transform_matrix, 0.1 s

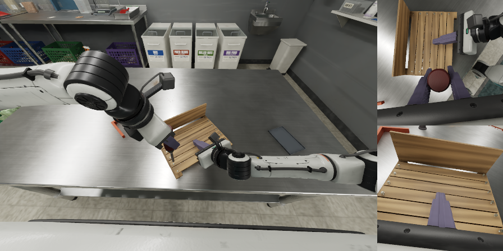R 456 -24 35, 66 43 -62, 55 -84 0, 0. L 360 65 202, 24 -25 -94, -72 -69 0, 37. Base. Head 2 51. Camera 146 2 543, 63 2 -78, 3 -100 0
right matrix: 0.516 0.546 0.659 0.456 0.337 -0.837 0.430 -0.024 0.787 0.000 -0.617 0.035; gripper: 0.000
left matrix: 0.652 -0.720 0.237 0.360 -0.677 -0.694 -0.247 0.065 0.342 0.000 -0.940 0.202; gripper: 0.037
base: 0.000 0.000 0.000
head: 0.029 0.888

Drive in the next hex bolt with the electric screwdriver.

right matrix: 0.526 0.544 0.654 0.456 0.341 -0.839 0.423 -0.026 0.779 0.001 -0.627 0.030
left matrix: 0.652 -0.720 0.237 0.360 -0.677 -0.694 -0.246 0.065 0.342 0.000 -0.940 0.199; gripper: 0.020
head: 0.031 0.888
